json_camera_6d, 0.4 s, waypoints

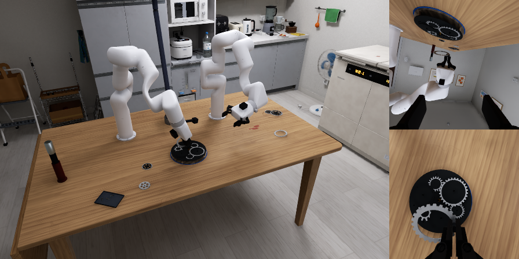R -46 62 1383, 26 67 70, 62 44 -65, 5. L 198 -58 1456, -80 47 -38, 60 59 -54, 89. Camera 902, -3 -86 -52
{"right": {"position": [-0.046, 0.062, 1.383], "rotation": [0.743, -0.599, 0.298, 0.618, 0.443, -0.650], "gripper": 0.005}, "left": {"position": [0.198, -0.058, 1.456], "rotation": [0.027, 0.659, 0.751, 0.602, 0.589, -0.539], "gripper": 0.089}}

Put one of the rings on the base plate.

{"right": {"position": [-0.050, 0.087, 1.410], "rotation": [0.725, -0.426, 0.541, 0.685, 0.366, -0.630], "gripper": 0.001}, "left": {"position": [0.238, -0.055, 1.469], "rotation": [0.435, 0.772, 0.464, 0.499, 0.223, -0.837], "gripper": 0.089}}
